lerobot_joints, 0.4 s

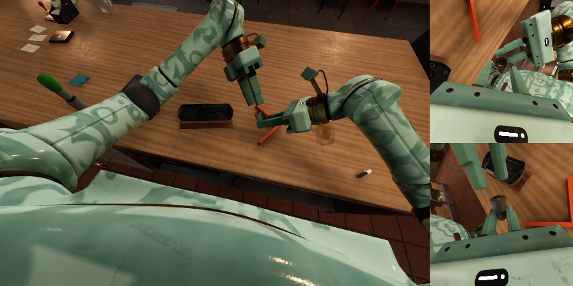R joints 47 44 -42 123 108 -84 -155, 419 -74 144, 2 73 -68, 85 -38 -38, 21. L joints 66 6 -41 77 145 -135 -118, 456 -33 186, -54 -56 -63, -54 -35 77, 40. Torso joints 256. Base. Camera 160 13 507, 40 9 -91, 23 -97 0
{"right_j1.pos": 46.8, "right_j2.pos": 43.6, "right_j3.pos": -41.8, "right_j4.pos": 123.5, "right_j5.pos": 107.8, "right_j6.pos": -83.8, "right_j7.pos": -154.8, "right_grip.pos": 19, "left_j1.pos": 66.2, "left_j2.pos": 6.0, "left_j3.pos": -41.3, "left_j4.pos": 77.3, "left_j5.pos": 144.8, "left_j6.pos": -134.7, "left_j7.pos": -118.1, "left_grip.pos": 37, "t1.pos": 255.6, "forward.pos": 0.0, "left.pos": 0.0, "turn_left.pos": 0.0}

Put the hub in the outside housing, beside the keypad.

{"right_j1.pos": 46.8, "right_j2.pos": 43.6, "right_j3.pos": -41.8, "right_j4.pos": 123.5, "right_j5.pos": 107.9, "right_j6.pos": -83.8, "right_j7.pos": -154.8, "right_grip.pos": 0, "left_j1.pos": 70.1, "left_j2.pos": 10.1, "left_j3.pos": -50.0, "left_j4.pos": 77.8, "left_j5.pos": 144.4, "left_j6.pos": -123.3, "left_j7.pos": -90.8, "left_grip.pos": 37, "t1.pos": 255.6, "forward.pos": 0.0, "left.pos": 0.0, "turn_left.pos": 0.0}
